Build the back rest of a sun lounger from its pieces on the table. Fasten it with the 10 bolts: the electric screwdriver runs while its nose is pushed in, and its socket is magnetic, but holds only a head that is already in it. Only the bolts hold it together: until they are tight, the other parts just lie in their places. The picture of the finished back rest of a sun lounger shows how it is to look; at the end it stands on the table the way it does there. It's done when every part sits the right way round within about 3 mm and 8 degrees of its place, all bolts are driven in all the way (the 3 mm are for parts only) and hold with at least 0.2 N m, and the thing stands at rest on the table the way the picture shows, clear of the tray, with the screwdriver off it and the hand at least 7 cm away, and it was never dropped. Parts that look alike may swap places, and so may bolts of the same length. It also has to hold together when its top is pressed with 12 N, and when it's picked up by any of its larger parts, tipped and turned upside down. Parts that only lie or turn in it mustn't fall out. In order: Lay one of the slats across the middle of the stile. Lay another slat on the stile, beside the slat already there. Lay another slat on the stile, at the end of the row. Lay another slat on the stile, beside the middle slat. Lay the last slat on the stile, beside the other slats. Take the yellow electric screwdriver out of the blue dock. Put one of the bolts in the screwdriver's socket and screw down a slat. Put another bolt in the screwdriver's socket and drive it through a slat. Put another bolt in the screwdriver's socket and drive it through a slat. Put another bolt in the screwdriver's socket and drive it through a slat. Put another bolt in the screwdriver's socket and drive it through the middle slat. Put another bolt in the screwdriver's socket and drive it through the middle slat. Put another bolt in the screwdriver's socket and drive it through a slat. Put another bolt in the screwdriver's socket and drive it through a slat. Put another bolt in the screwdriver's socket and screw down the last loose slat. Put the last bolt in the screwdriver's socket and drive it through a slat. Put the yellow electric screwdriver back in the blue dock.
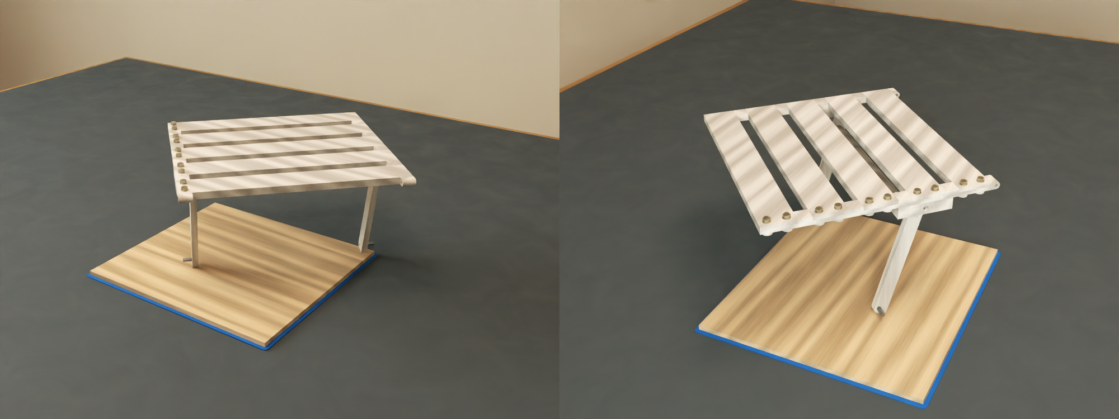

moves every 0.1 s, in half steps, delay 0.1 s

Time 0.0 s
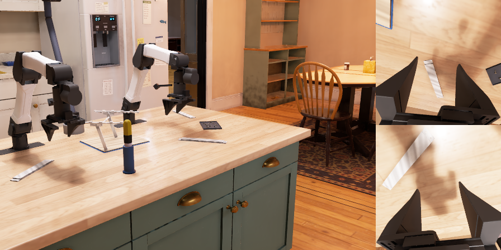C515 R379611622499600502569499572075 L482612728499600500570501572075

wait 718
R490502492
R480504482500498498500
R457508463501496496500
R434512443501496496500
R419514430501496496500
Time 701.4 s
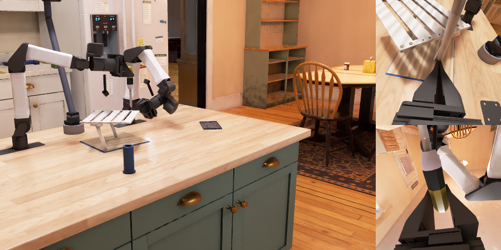C515 R437562732581506558442506581028 L431608729432540439435505576001

R496480501
R496482501 L491488496
R497482503501498496500 L493488495
L493486495495498505500
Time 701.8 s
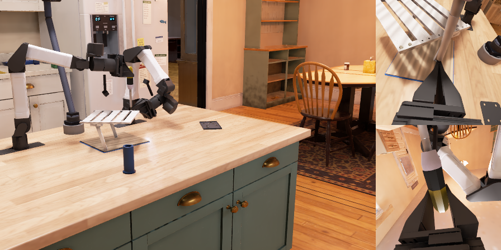C515 R437562732581506558442506581028 L430608729432540439435505576001

L495488495
hold
R498478502503500493500
hold
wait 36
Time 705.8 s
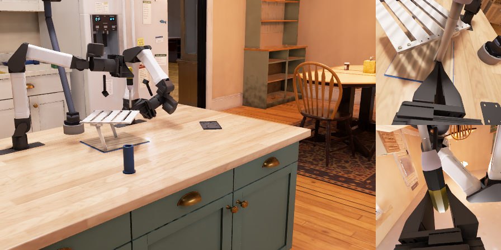C515 R436563732581507558441506581028 L430608729432540439435505576001

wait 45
L497486497497498505514
R498476502 L497486497497498505511
L497488497
R501464504504500489500 L502492498496498501500
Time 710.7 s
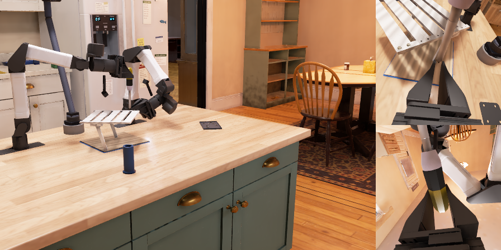C515 R436564732581509558441506581028 L430608729432540439435505576012

R503452505505500485500 L508496500498498498500
R503436503506500482500 L517496504500498498500
R500418502508500480500 L525494509502500498500
R491412496510504479500 L528482504507504494500
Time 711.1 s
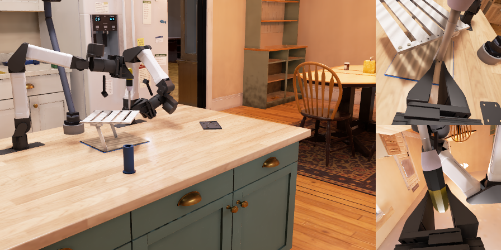C515 R436564732581509558441506581028 L431607730432540438435506576012

R479410488510510481500 L524470490515506486500
R471410472511520483500 L523458466523506476500
R467410454512530481500 L521450440529504467500
R471418435512536479500 L516458418535504463500
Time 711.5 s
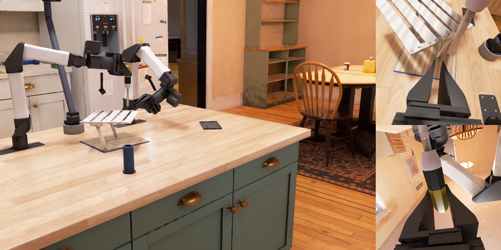C515 R434560729585508552448504585028 L435603727434551445437503578012

R480430422512538479500 L513478405537502463500
R489442433510532479500 L509500404535500465500
R497450449508526480500 L504518409530498471494
R498450466 L502534434526498480500
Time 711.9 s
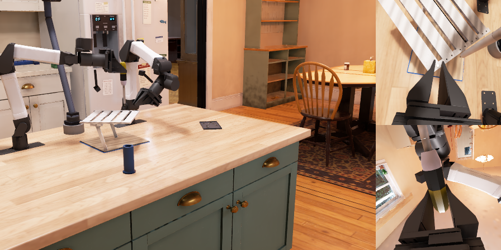C515 R431556718594505534466504594028 L437599712446574459439499579011

R500446480 L498540462520498487500
R497440488 L498536484
L503534493507500494500
L504532499507500496500
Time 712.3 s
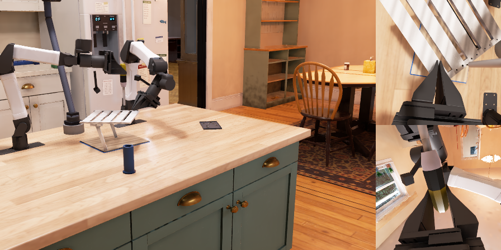C515 R432557715595505530470505595028 L437603705451580466438496578003

L505536503509500496500
L508536506511500493500
L510534508515500493500
L510534510514500491500
L513534511516500490500
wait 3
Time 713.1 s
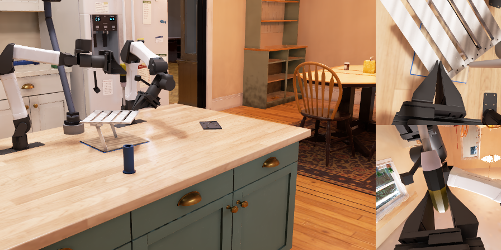C515 R432557715595505530470505595028 L437604706451581466438495578003

hold
hold
hold
hold
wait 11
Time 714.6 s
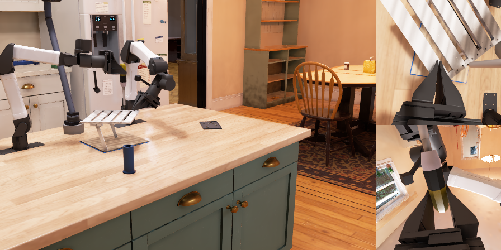C515 R432557715595505530470505595028 L437604706451581466438495578003

hold
hold
hold
hold
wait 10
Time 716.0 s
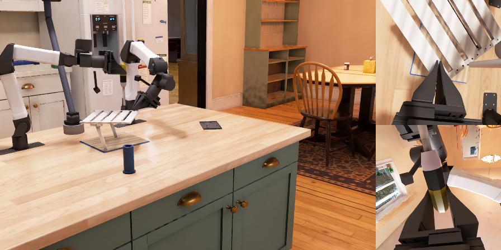C515 R432557715595505530470505595028 L437604706451581466438495578003

hold
hold
hold
hold
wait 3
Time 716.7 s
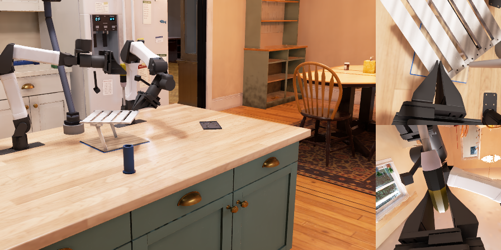C515 R432557715595505530470505595028 L437604706451581466438495578003

hold
hold
hold
hold
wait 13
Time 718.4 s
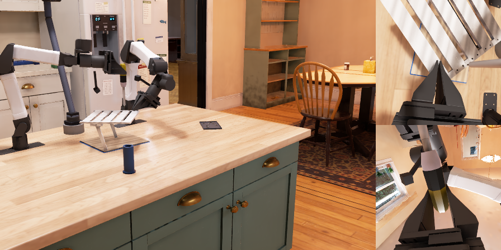C515 R432557715595505530470505595028 L437604706451581466438495578003

hold
hold
hold
hold
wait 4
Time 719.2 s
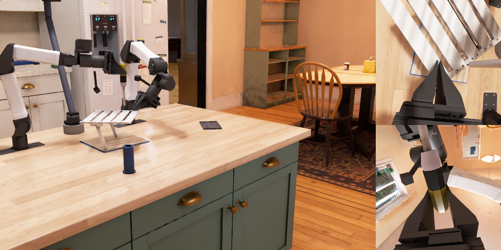C515 R432557715595505530470505595028 L437604706451581466438495578003

hold
hold
hold
hold
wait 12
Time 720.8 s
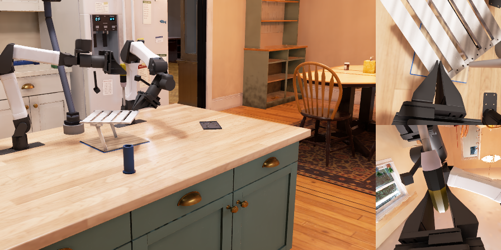C515 R432557715595505530470505595028 L437604706451581466438495578003

hold
hold
hold
hold
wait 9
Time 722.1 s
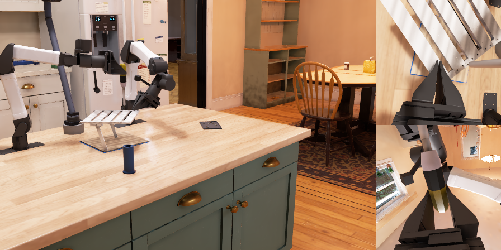C515 R432557715595505530470505595028 L437604706451581466438495578003

hold
hold
hold
hold
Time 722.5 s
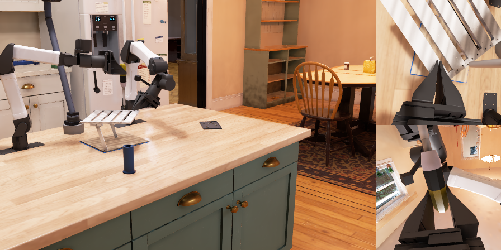C515 R432557715595505530470505595028 L437604706451581466438495578003

hold
hold
hold
hold
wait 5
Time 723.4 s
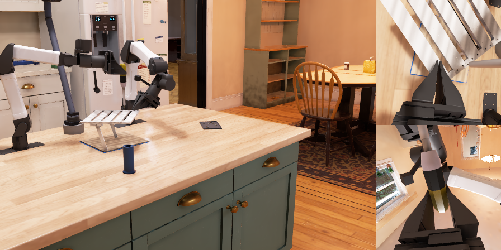C515 R432557715595505530470505595028 L437604706451581466438495578003

hold
hold
hold
hold
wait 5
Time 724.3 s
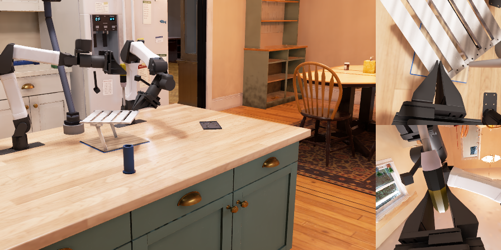C515 R432557715595505530470505595028 L437604706451581466438495578003

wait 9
R499442494
R506456499507502484500
R511468502505500487500
R515476503506500488500
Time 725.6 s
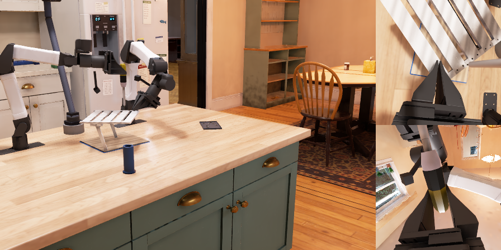C515 R432558715595505530470504595028 L437604706451581467438495578003

R515480503506500490500
R513478501
R510474500506500488500
R508470500
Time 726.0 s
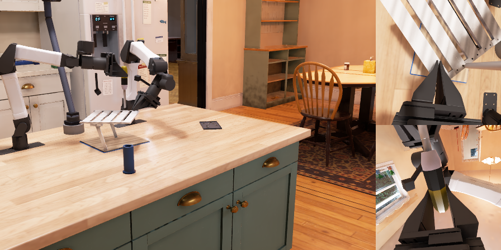C515 R433561716595508530470504595028 L437604706451581467438495578003

R506470501505500487500
R506470501506500488500
R508472500504500489500
R508474500
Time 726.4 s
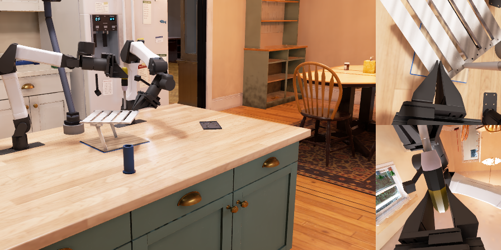C515 R433562716595509530470504595028 L437604706451581467438495578003

R508474500504500489500
R506474501504500489500
R506476501502500489500
R506478501
R508480498502502491500
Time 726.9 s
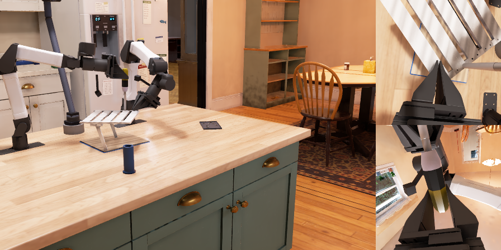C515 R434563716595510530470504595028 L437604706452581467438495578003

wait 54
R506484499
R504508501500500500500
R500540502496500511500
R492578502491500525500
R487618495488500538500
R475656491483500551500
R465688491479500562500
R462702488477502569500
R459710483475502571500
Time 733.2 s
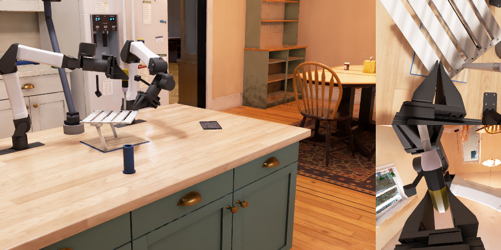C515 R433565717595511531469504595028 L437604706452581467438495578003

R457708483
hold
R457706483
L511534512
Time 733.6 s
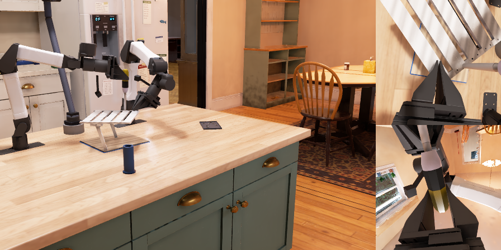C515 R433565717595512530469504595028 L437604706452581467438495578003

R457706481
hold
hold
hold
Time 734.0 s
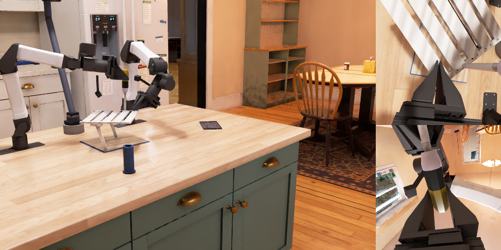C515 R434565717595512530469504595028 L437604706452581467438495578003

R457706483
hold
hold
hold
